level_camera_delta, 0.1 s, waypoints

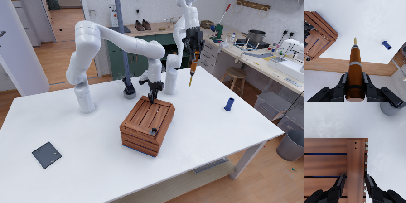R 25 620 770, 0 100 1, 37 -1 93, 47. L 262 379 869, 23 88 -42, 88 0 48, 31. Camera 807, 2 64 77, 100 -3 0

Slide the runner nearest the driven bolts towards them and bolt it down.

R501497500500500499500 L500499501501500500470
